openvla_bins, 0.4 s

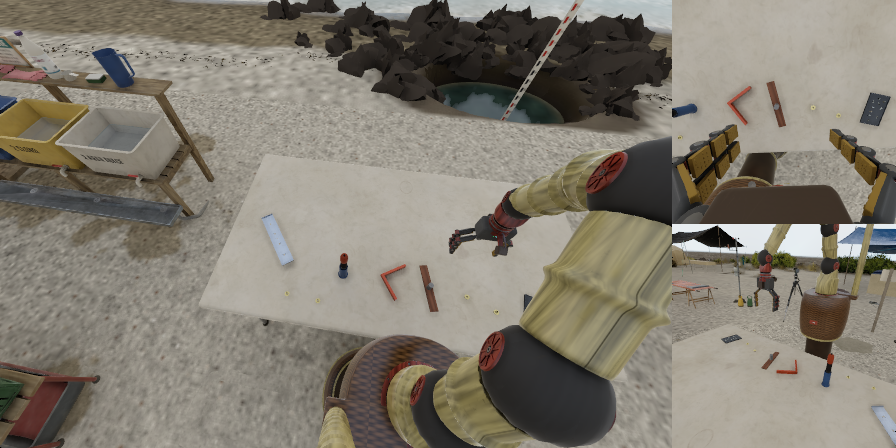R 469 95 875, 0 53 85, 99 14 -9, 132. Base. Camera 1164, 0 -53 -85

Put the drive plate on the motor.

128 128 128 128 128 128 255 128 165 128
